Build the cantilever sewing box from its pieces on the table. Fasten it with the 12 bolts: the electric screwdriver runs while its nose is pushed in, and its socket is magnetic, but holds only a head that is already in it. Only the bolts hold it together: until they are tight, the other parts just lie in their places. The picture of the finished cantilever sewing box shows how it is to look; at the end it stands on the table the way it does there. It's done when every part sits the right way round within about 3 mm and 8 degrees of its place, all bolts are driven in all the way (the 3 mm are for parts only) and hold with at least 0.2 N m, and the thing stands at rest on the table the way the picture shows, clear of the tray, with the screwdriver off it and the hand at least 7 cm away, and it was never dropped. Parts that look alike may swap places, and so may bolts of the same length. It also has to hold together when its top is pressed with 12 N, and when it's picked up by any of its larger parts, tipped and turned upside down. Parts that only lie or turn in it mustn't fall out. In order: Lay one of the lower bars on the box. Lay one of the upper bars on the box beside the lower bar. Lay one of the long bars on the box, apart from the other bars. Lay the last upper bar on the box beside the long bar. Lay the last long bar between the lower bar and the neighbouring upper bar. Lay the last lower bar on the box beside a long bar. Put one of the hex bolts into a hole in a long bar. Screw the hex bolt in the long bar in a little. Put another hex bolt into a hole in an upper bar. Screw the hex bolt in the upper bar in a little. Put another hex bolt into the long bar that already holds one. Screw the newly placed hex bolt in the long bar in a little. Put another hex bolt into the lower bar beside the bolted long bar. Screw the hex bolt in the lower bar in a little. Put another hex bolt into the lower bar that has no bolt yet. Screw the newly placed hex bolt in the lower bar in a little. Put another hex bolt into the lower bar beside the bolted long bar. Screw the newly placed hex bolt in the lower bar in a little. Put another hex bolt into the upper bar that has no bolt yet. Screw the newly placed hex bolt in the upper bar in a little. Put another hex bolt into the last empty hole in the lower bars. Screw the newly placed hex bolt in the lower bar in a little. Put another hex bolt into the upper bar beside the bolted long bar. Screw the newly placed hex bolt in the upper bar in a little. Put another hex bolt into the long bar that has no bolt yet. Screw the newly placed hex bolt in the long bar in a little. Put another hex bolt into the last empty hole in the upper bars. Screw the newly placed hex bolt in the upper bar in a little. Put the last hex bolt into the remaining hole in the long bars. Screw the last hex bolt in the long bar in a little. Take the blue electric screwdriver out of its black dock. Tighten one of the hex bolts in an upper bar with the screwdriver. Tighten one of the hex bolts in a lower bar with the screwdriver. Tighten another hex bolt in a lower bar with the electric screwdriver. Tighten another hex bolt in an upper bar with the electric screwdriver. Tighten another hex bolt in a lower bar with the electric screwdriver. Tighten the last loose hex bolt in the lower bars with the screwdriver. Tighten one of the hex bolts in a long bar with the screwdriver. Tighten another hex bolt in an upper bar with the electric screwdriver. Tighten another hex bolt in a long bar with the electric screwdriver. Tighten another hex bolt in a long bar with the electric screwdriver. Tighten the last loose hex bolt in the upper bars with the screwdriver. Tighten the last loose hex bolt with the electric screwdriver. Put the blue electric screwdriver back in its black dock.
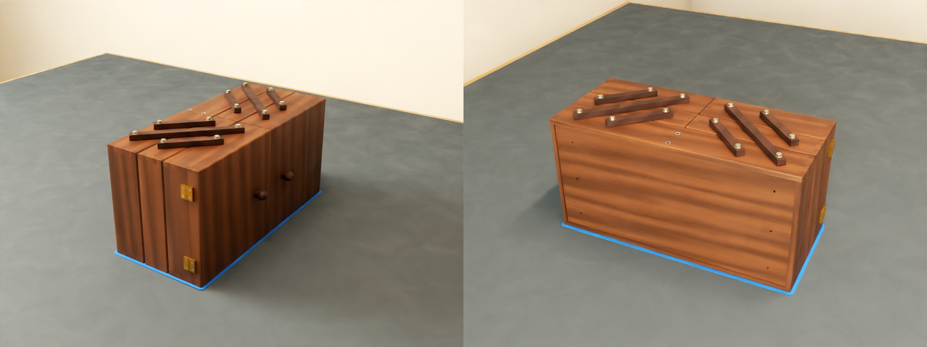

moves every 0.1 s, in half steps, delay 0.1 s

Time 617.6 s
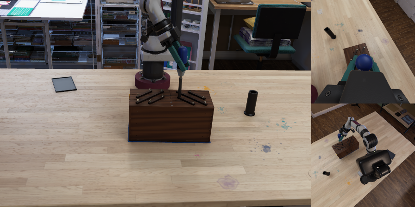C529 R533634562554582480465500407035

hold
hold
hold
hold
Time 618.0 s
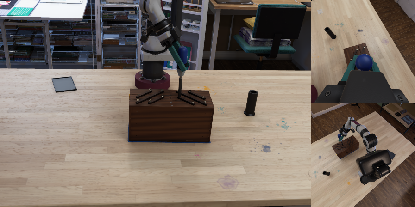C529 R533634562554582480465500406035

hold
hold
hold
hold
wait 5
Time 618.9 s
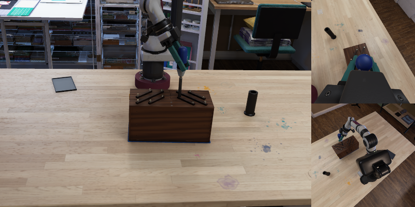C529 R533634562554582480465500407035

hold
hold
R500504500
R500502500
R500498500
